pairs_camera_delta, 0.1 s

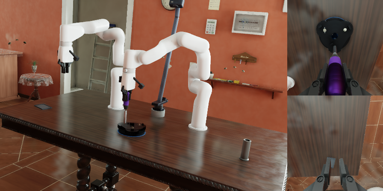R -508 -171 1948, -8 97 23, -50 16 -85, 20. L -103 7 1822, -10 97 22, -46 15 -88, 32. Camera 649, 9 -97 -23

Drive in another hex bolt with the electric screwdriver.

R: position x=+0 y=+0 z=+0 | L: position x=+2 y=+6 z=+1 rotation rx=+0.1 ry=+0.0 rz=+0.3 grip=-32
